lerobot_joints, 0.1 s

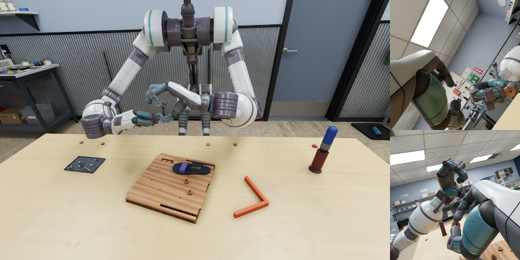R joints 50 38 -29 94 134 -62 -33, 636 -82 221, -41 84 -34, 63 54 56, 4, tips 24 40 133, 27 73 136, 9 55 81. L joints 55 18 -23 99 112 -57 -88, 708 -73 306, 33 -85 -41, 31 51 -80, 19, tips 24 -31 133, 26 -85 135, 9 -54 92. Torso joints 466. Base. Camera 1233 127 550, -85 -9 -52, -8 100 -3
{"right_j1.pos": 50.0, "right_j2.pos": 38.0, "right_j3.pos": -28.6, "right_j4.pos": 93.6, "right_j5.pos": 134.2, "right_j6.pos": -62.1, "right_j7.pos": -32.7, "right_grip.pos": 4, "right_thumb_x.pos": 24.3, "right_thumb_y.pos": 39.6, "right_thumb_z.pos": 133.1, "right_index_x.pos": 27.1, "right_index_y.pos": 73.4, "right_index_z.pos": 135.9, "right_middle_x.pos": 8.6, "right_middle_y.pos": 55.3, "right_middle_z.pos": 80.7, "left_j1.pos": 54.7, "left_j2.pos": 18.3, "left_j3.pos": -22.8, "left_j4.pos": 98.7, "left_j5.pos": 112.2, "left_j6.pos": -57.0, "left_j7.pos": -87.7, "left_grip.pos": 16, "left_thumb_x.pos": 24.2, "left_thumb_y.pos": -30.6, "left_thumb_z.pos": 132.7, "left_index_x.pos": 25.6, "left_index_y.pos": -85.3, "left_index_z.pos": 135.0, "left_middle_x.pos": 8.9, "left_middle_y.pos": -54.4, "left_middle_z.pos": 92.4, "t1.pos": 466.1, "forward.pos": 0.0, "left.pos": 0.0, "turn_left.pos": 0.0}

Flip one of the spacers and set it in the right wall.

{"right_j1.pos": 49.6, "right_j2.pos": 35.2, "right_j3.pos": -26.2, "right_j4.pos": 89.7, "right_j5.pos": 139.6, "right_j6.pos": -63.3, "right_j7.pos": -31.4, "right_grip.pos": 0, "right_thumb_x.pos": 24.8, "right_thumb_y.pos": 43.5, "right_thumb_z.pos": 131.3, "right_index_x.pos": 27.6, "right_index_y.pos": 70.2, "right_index_z.pos": 133.4, "right_middle_x.pos": 8.6, "right_middle_y.pos": 54.5, "right_middle_z.pos": 81.5, "left_j1.pos": 55.2, "left_j2.pos": 15.1, "left_j3.pos": -22.8, "left_j4.pos": 96.3, "left_j5.pos": 114.9, "left_j6.pos": -58.3, "left_j7.pos": -92.9, "left_grip.pos": 16, "left_thumb_x.pos": 24.2, "left_thumb_y.pos": -30.4, "left_thumb_z.pos": 132.7, "left_index_x.pos": 25.7, "left_index_y.pos": -85.4, "left_index_z.pos": 135.0, "left_middle_x.pos": 8.9, "left_middle_y.pos": -54.5, "left_middle_z.pos": 92.1, "t1.pos": 466.1, "forward.pos": -0.1, "left.pos": -0.1, "turn_left.pos": 0.0}
